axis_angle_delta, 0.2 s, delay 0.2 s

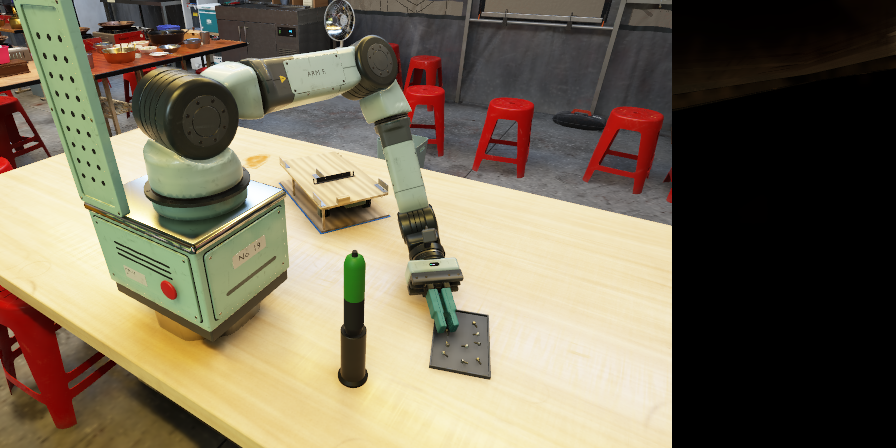R 170 -410 20, -72 -59 -35, 64 -77 0, 11. Camera -430 -567 579, 72 46 -51, 54 -84 -1

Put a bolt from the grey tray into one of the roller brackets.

position: 0.0 0.0 0.0; gripper: 0.0
